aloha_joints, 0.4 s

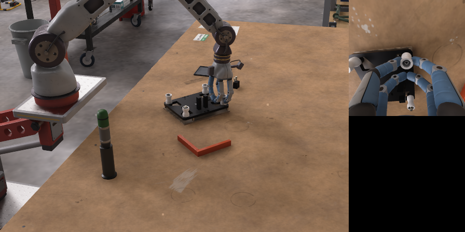R joints -22 46 93 -3 45 71, 846 217 56, -4 -6 -100, 69 -72 1, 16, tips 18 -15 146, 18 16 147, -18 6 143, -18 -7 142. Torso joints 380. Base. Camera 1271 -1524 928, -29 84 -46, 95 31 -4
[-0.386, 0.804, 1.624, -0.046, 0.778, 1.233, 0.12, 0.018, -0.015, 0.146, 0.018, 0.016, 0.147, -0.018, 0.006, 0.143, -0.018, -0.007, 0.142, 0.380, 0.000, 0.000, 0.000]

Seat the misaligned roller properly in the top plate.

[-0.385, 0.809, 1.625, -0.047, 0.771, 1.233, 0.00, 0.018, -0.006, 0.142, 0.018, 0.001, 0.141, -0.018, 0.002, 0.141, -0.018, -0.003, 0.141, 0.380, 0.000, 0.000, 0.000]
